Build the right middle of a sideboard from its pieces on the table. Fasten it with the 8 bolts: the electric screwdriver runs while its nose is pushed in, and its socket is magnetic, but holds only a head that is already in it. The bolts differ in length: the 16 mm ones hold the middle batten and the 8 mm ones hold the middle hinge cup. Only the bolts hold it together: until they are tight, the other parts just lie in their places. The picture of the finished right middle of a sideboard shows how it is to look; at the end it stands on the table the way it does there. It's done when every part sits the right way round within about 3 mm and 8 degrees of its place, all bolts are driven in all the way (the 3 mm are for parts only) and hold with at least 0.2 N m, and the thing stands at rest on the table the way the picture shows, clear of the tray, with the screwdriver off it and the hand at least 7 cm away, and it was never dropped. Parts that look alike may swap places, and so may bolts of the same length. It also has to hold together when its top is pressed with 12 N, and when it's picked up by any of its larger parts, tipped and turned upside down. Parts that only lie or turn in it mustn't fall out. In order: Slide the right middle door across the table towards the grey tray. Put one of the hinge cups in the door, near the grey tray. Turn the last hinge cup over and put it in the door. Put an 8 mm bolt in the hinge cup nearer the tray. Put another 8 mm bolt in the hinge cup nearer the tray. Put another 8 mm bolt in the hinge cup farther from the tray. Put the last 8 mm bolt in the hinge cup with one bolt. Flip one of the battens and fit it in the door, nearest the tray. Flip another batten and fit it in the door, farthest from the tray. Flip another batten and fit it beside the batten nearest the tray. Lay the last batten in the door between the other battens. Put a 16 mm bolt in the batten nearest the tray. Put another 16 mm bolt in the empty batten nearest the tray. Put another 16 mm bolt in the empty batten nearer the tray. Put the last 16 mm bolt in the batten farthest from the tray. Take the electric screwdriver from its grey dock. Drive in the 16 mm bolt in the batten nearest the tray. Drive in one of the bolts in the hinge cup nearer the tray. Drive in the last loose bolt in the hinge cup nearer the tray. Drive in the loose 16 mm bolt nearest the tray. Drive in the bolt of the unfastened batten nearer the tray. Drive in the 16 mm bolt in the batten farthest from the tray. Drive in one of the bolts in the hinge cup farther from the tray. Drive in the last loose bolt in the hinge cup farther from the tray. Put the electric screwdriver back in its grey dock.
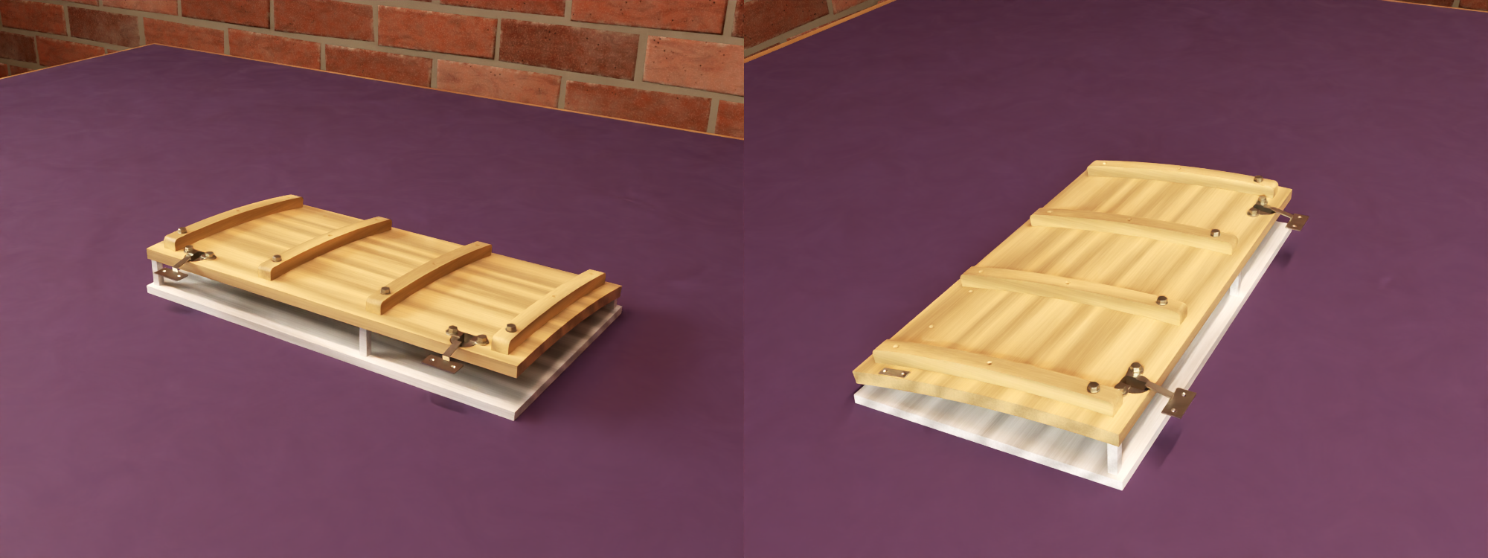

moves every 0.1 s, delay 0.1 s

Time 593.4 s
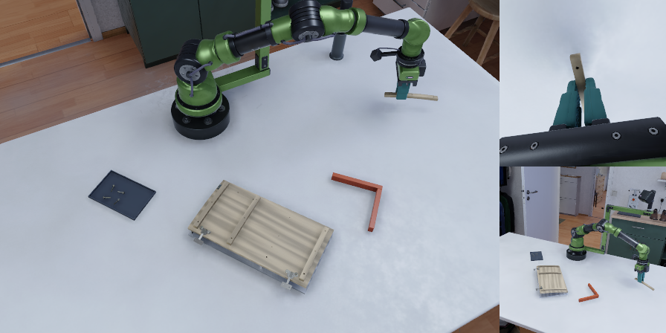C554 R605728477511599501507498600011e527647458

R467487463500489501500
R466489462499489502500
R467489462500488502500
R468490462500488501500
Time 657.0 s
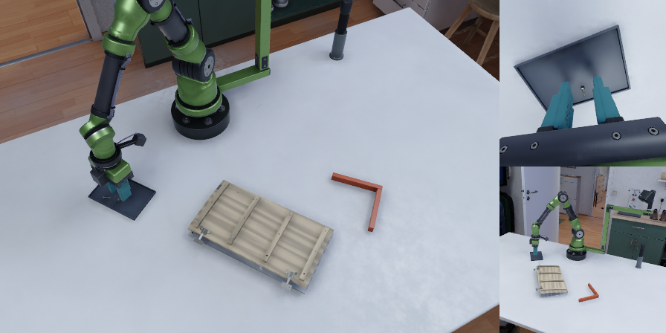C554 R414735401497600496579500439030e446617441

hold
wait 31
R500500500500500500491
R500502499
R500505499500501500481
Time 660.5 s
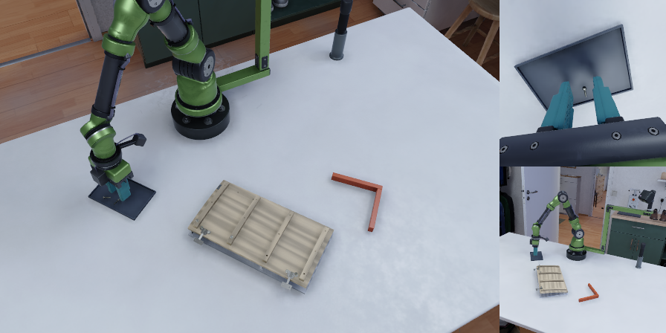C554 R414736401497600496579500439030e446617440

R500508500
R501510500
R501509500
R500507500
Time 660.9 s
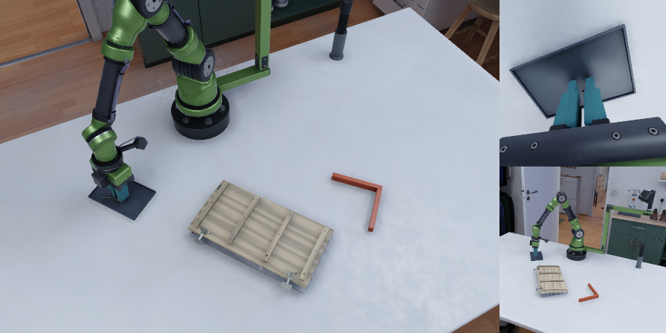C554 R414739401497600496579500438011e445619437

hold
R500501500500500500489
hold
hold
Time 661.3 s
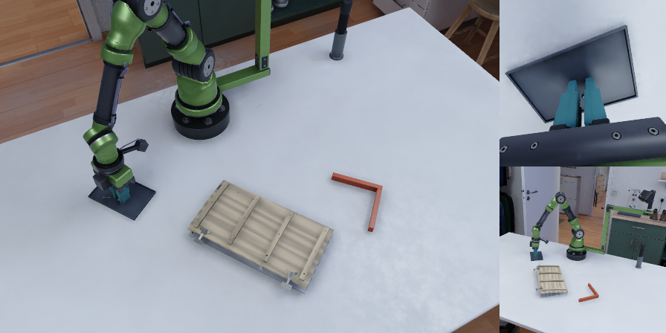C554 R414740401497600496579500438011e444619437

hold
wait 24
R500500499
R501498499
R504492499501501499500
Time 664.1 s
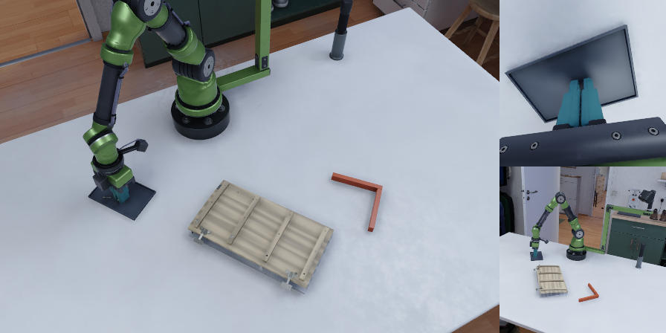C554 R414740401497600496579500438006e445619437

R509485498503502498500
R518481494506504495500
R528479491510506491500
R536479487513507489500
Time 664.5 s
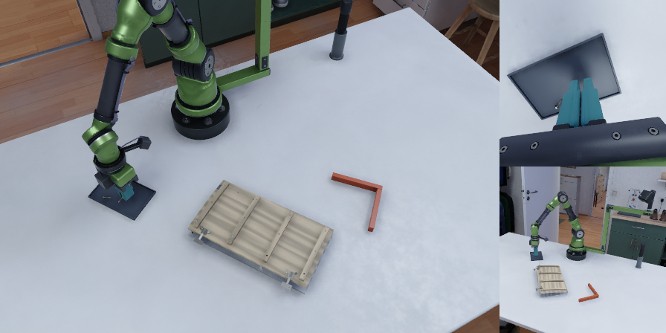C554 R422732398505600505575500434006e449617439

R543482485515508487500
R547485483516509484500
R550486482515510483500
R551487482514510483500
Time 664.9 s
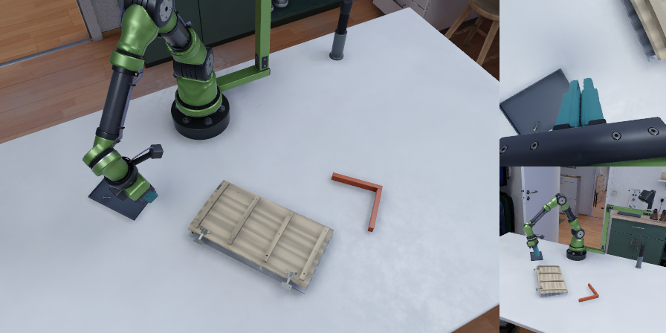C554 R442725391529592525565501424006e450622430

R552488481514510482500
R552488480514510481500
R551489480513510480500
R551490480512510480500
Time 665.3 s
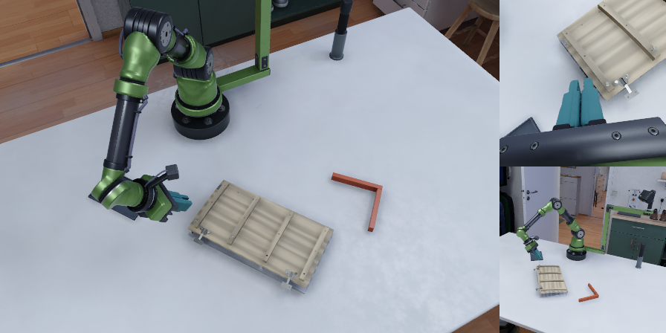C554 R465719382557573537553501415006e449630420

R552491481511510479500
R551493481510510479500
R549496479509510480500
R546499478508510481500
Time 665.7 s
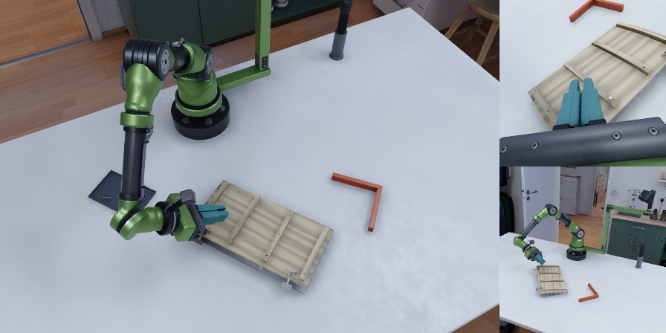C554 R488716372581546536541500409006e449640410

R542502480507509482500
R534505484505507484500
R525508489504506488500
R516508493502504493500
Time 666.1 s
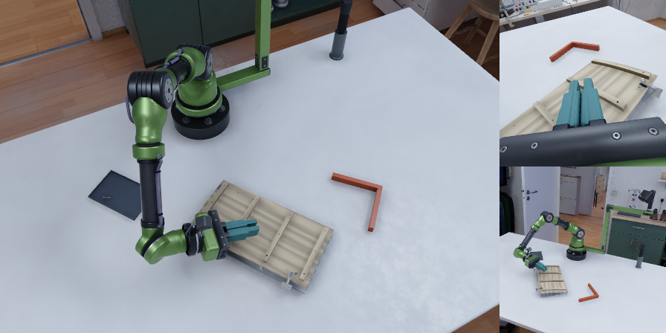C554 R503718365593521530531500405006e450651403

R508507496501503496500
R504504498
R501502499
R500501500
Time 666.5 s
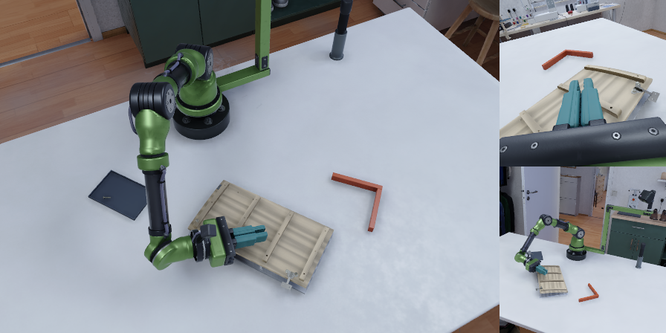C554 R505720364594518528528500404006e450653401

hold
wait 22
R500500499
R501500496
R502501492
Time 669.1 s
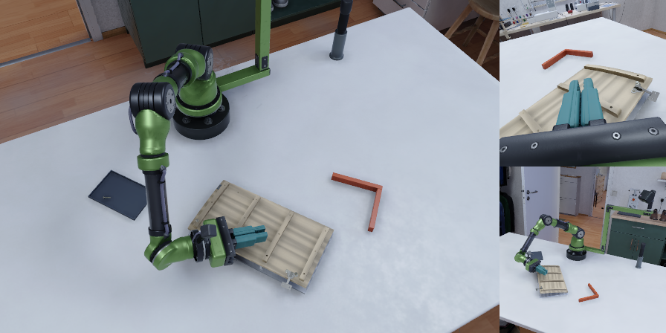C554 R505720363594518528528500404006e450654401

R503502487
R504503484
R504504485
R503504488
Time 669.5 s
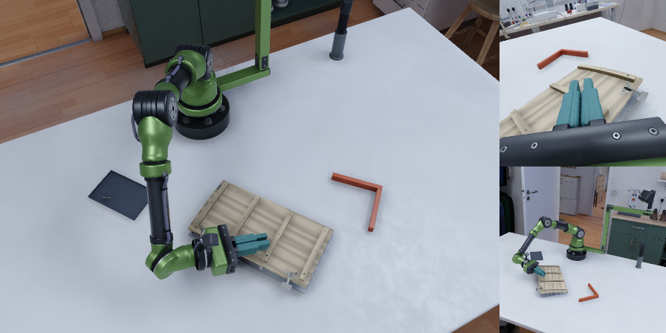C554 R507721358594518528529500404006e451659399

R502504494
R501503498
hold
hold
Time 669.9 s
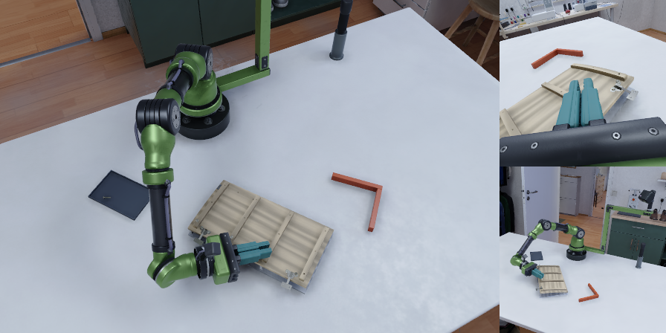C554 R507722355594518528528500404006e452661398

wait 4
R500501500500500501500
hold
R500502500
R500503500
R500504500
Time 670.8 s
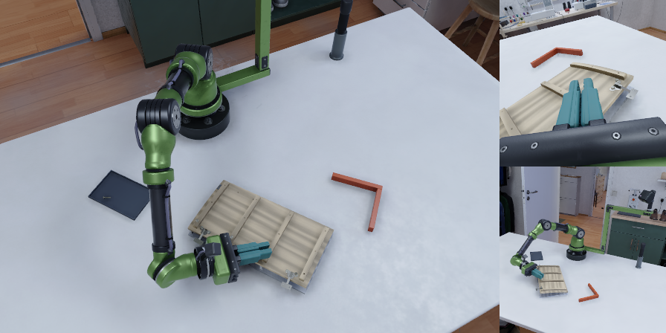C554 R507723355594519528528501404006e452661398

hold
hold
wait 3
R500501500
R500502500
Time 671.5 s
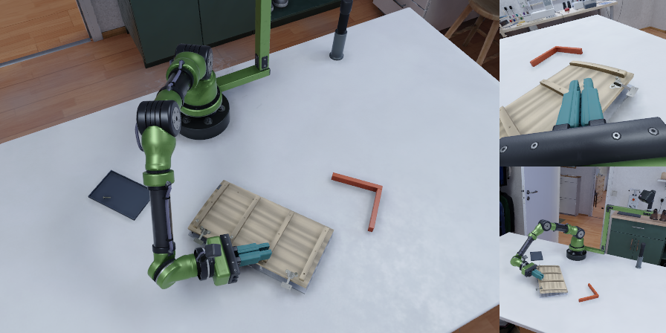C554 R507724355594519528528500404006e452662398

R500503500
R500504500
R500504500
R500503500
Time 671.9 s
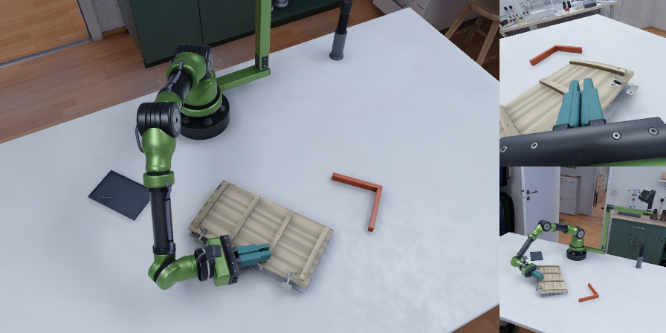C554 R507725355594519528528501404006e452663397

R500502500
hold
R501502500
hold
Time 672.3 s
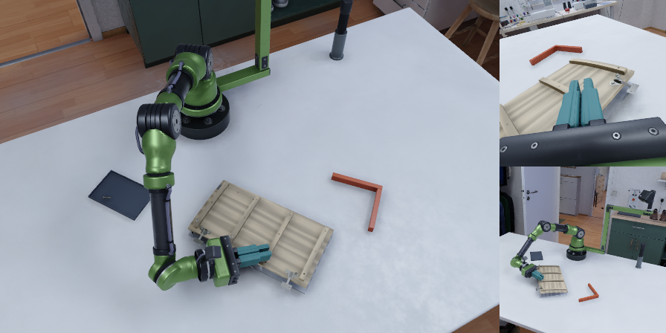C554 R507725355594518528528501404006e452663397

R500502500
R499502499
R499502500
R499502501
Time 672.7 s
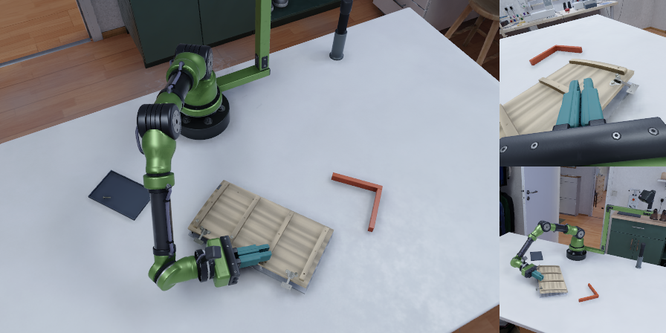C554 R507726355594518528529501404006e452664397

R499502502
R500502502
hold
R500502500
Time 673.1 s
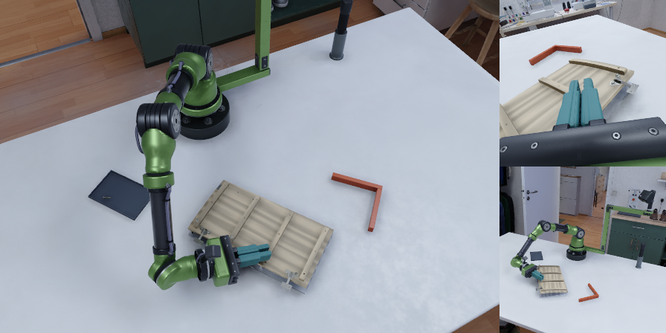C554 R507726355594518527528500404006e452663397

hold
hold
hold
hold
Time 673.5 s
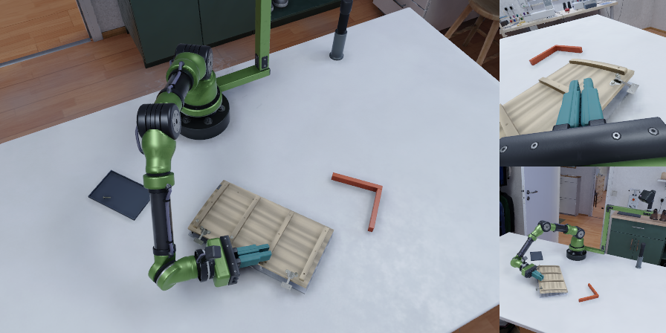C554 R507726355594518528528501404006e452663397

hold
hold
R500501500500500501514
R500501500500500501505
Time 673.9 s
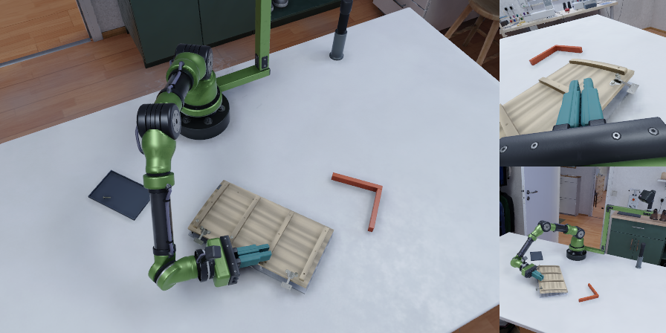C554 R507726355594518528528501404006e452663397

hold
hold
hold
hold
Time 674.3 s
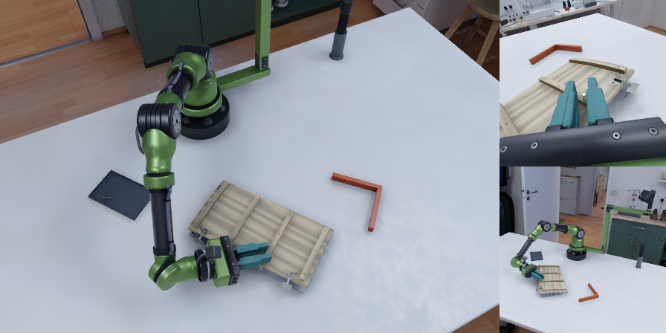C554 R507726355594519528528501404011e452663397

hold
R500498500
R500495500500500500515
R500493500
R500492500
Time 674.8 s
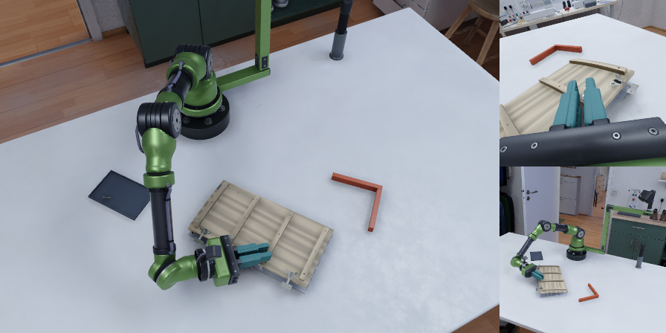C554 R507724355594519528528501404011e452662398

R500495500
R500498500
hold
hold
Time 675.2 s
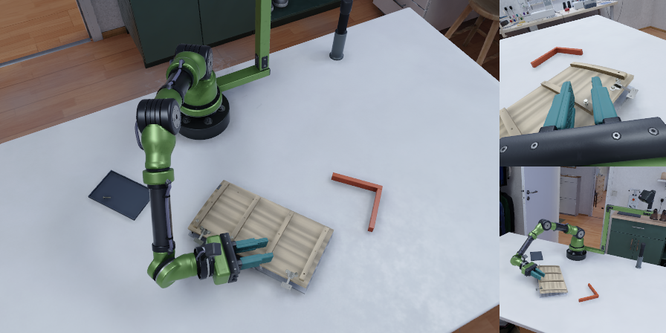C554 R507723355594519528528501404026e452661398

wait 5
Re492502500
hold
hold
hold
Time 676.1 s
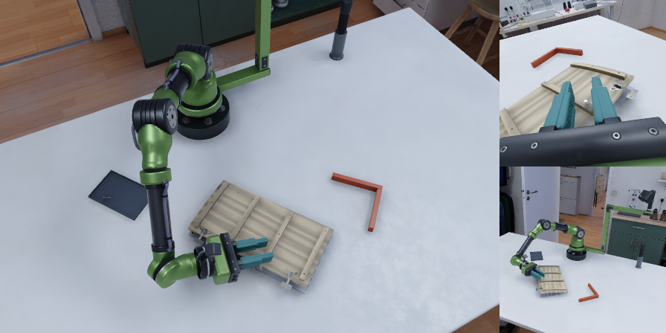C554 R507723355594519528528501404026e450661398

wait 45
R498499501499500501500
R496497502498500505500
R490495504497500511500
R482493508496500517500
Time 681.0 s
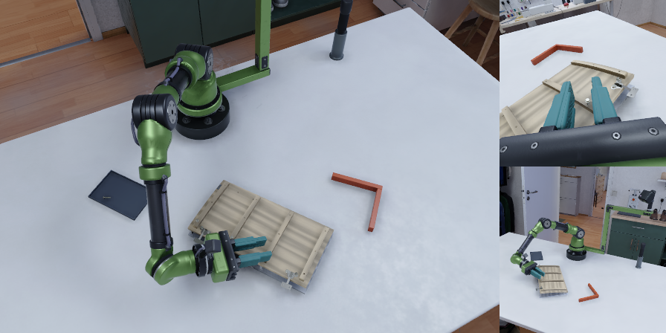C554 R505721356592528527528501404026e451656400

R473492512494498521500
R465494516493494523500
R460496519492489522500
R459498520491482520500
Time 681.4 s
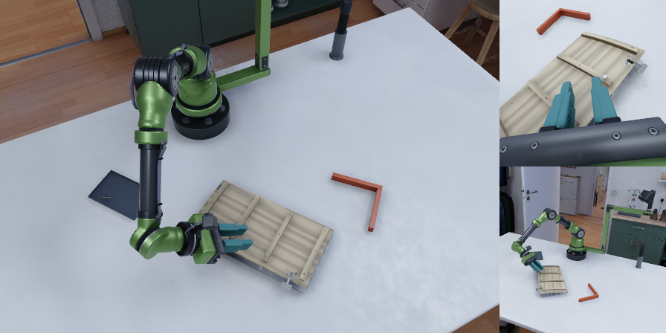C554 R491719363575559529536501407026e453640409

R461501520491476518504
R462502518490471517500
R464503516488469516500
R465503514485468514500
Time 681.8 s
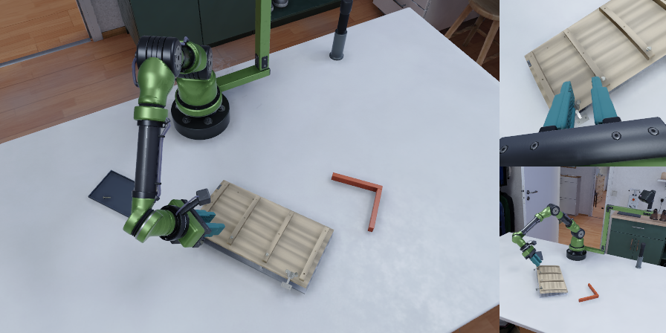C554 R474719371542581541569501428030e456634414

R465504513484468513500
R466504512482469511500
R468504511481469508500
R469503510481469506500
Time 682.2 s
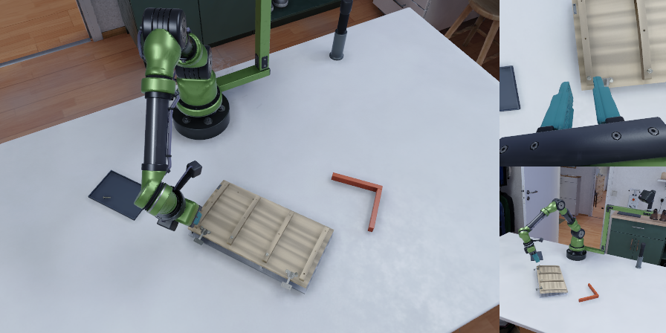C554 R459721377510595529595500468030e458624425

R469503509482469503503
R469504509483468501500
R469504511484467499500
R469504512488466497500
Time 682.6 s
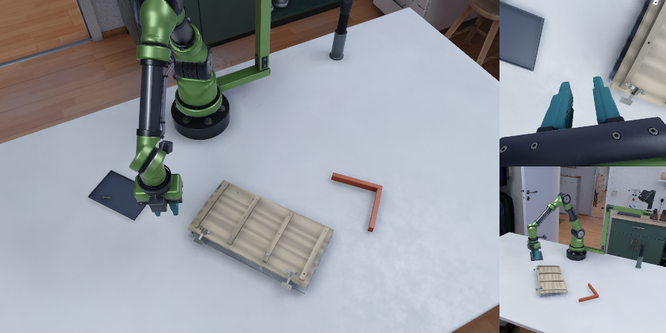C554 R445723382499600504598500518030e455616439

R468504513492465497503
R467505514495464498496
R468506515498463499500e489500503
R467507516500463500500e492502498
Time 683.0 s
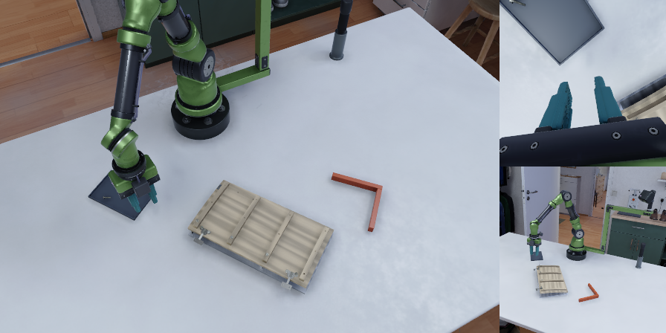C554 R431725388504600496575500566033e449615444

R466508517500463500506e493503495
R466509517500463500500e493504493
R467511516500464501500e493505490
R469512515500467501500e491506490
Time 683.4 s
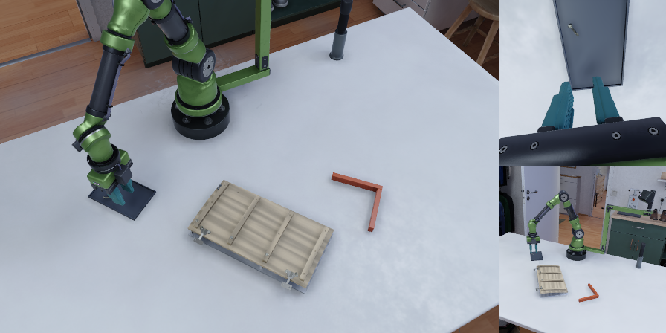C554 R416729396505600499528500596029e445617441

R474512513500471500500e490507490
R479512511500477500500e491507490
R486511508500484500500
R492508504500490501500
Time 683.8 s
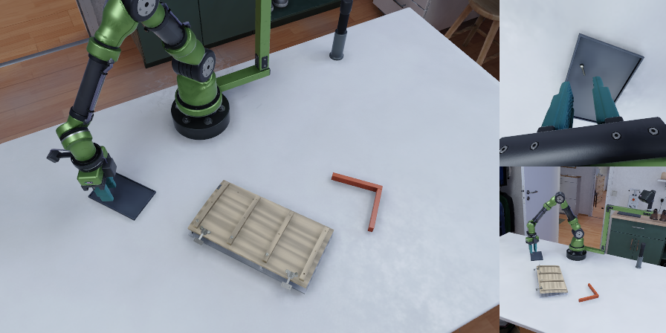C554 R406734401506600501493500600029e441620437

R496504502500495501500
hold
hold
R500500500
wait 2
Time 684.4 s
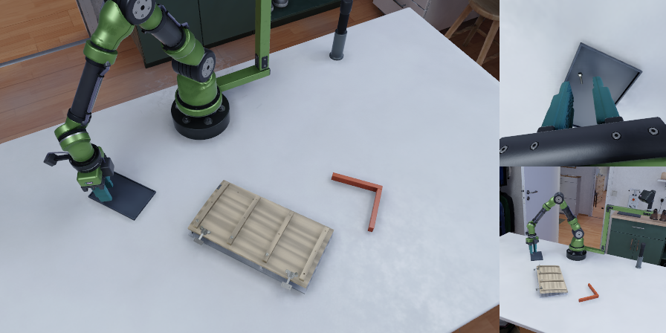C554 R405735401505600501489500599029e440620437

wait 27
R500500500500500500492
R500501500
R500502500500501500481
R500502499500502500500
R500503499500503500500
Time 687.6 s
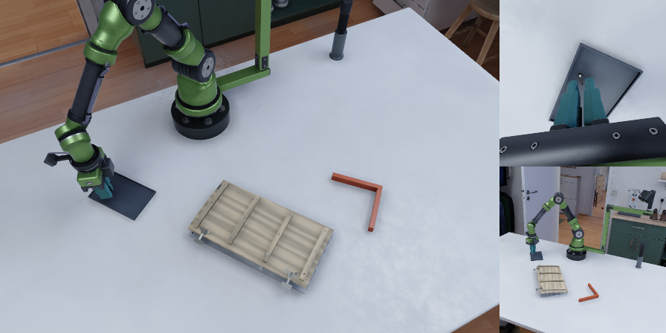C554 R405736401505600501490500600010e440621436

R500503500
R500503500
R500503500
R500503500
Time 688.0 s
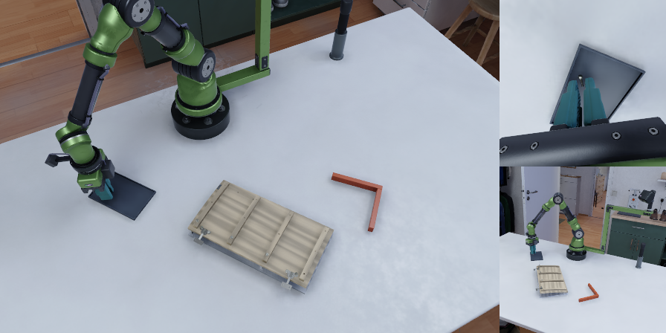C554 R405738401505600501492500600010e439621436

R500504500
R500506500
R500507500
R500506500
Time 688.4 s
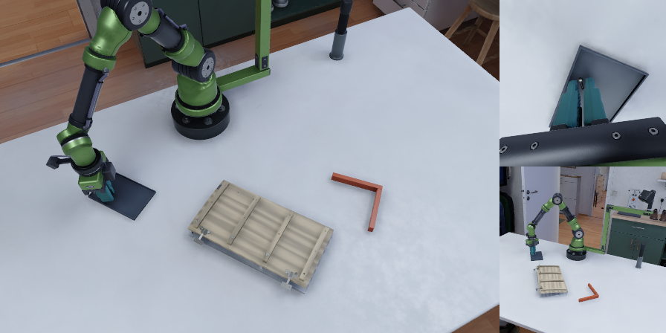C554 R405740401505600501492500600010e438622434

R500503500
R500501500500500500490
hold
hold
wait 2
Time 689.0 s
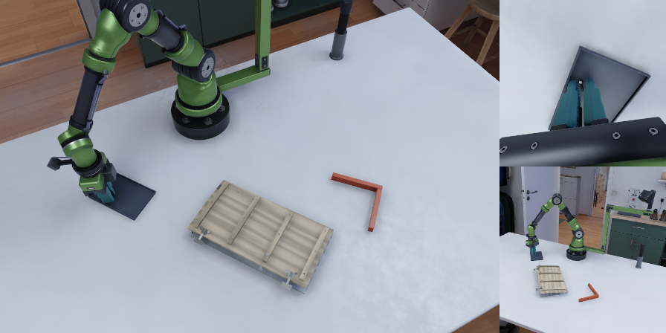C554 R405740401505600501492500600006e438623434

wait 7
R500500500
R500497500500501500500
R500495500500505500500
R500495501500509500500
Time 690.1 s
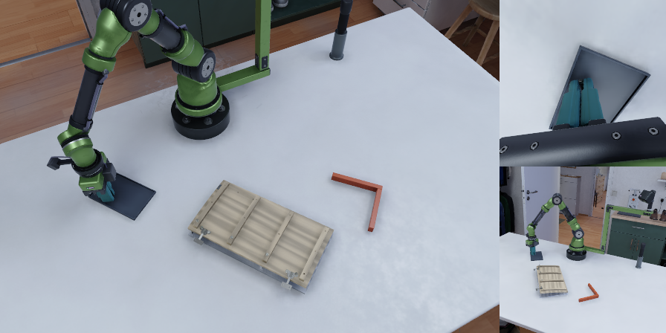C554 R405739401505600500495500600006e439622435

R501497501500513500500
R502498500500515500500
R501499500500515500500
R501500500500515500500
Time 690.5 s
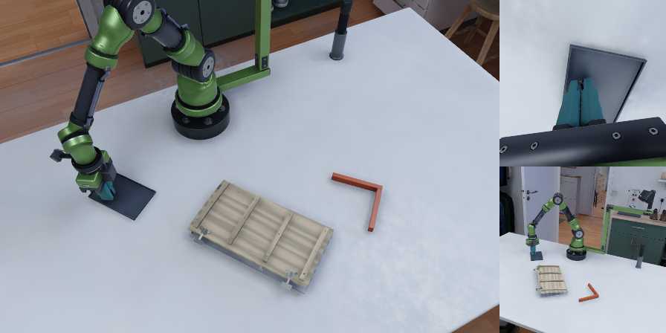C554 R406738401505600499517500599006e440621435

R502500500500515500500
R501500501500515500500
R501502500500512500500
R500504500500506500500
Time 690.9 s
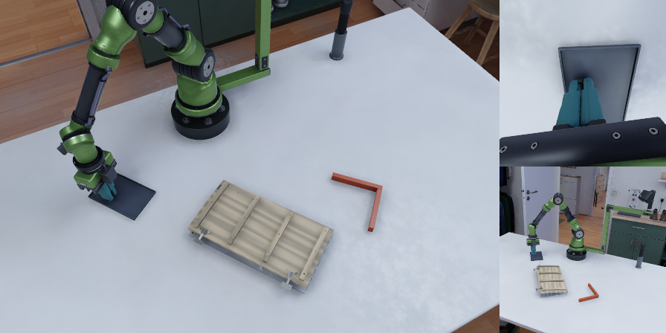C554 R406739401505600498538500593006e442621434

R500505500500503500500
R500505500
R500504500
hold
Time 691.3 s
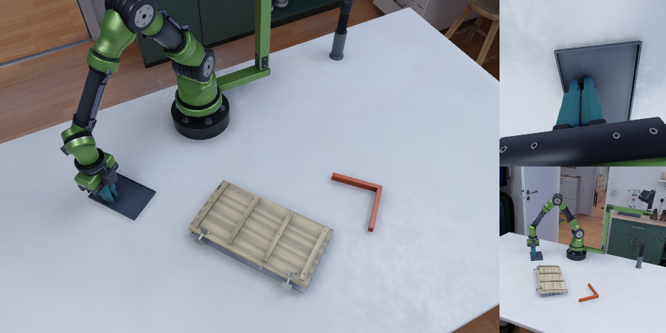C554 R406740401505600498540500592006e441622433

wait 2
Re490499507
R500501500500499500515
R500501500500500500505
hold
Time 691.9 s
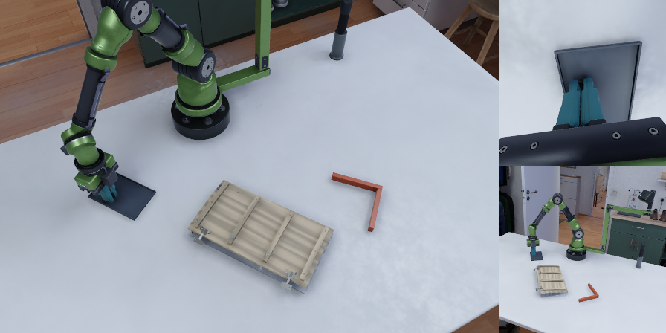C554 R406740401504600498540500592006e439622435

hold
hold
hold
R499501500
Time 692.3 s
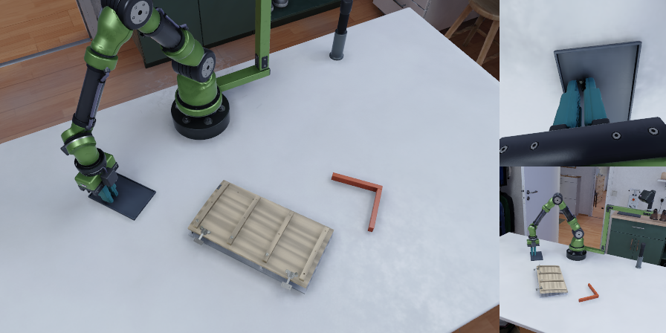C554 R406740401504600498540500592011e439622435

R497501501
R494501503
R490501504
R489500505
R490500504
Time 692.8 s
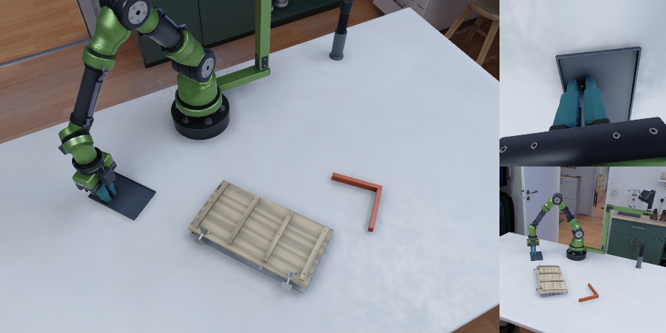C554 R404740402505600498540500592011e437622435

R493501503
R496501502
R497502501500500500500
hold
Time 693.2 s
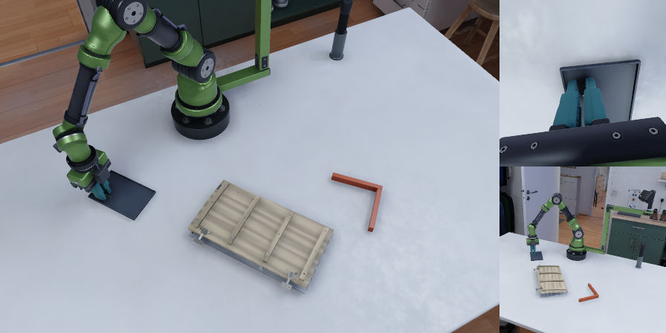C554 R401740403505600498540500592011e436622436

R499502501500500500489
hold
R500502500
hold
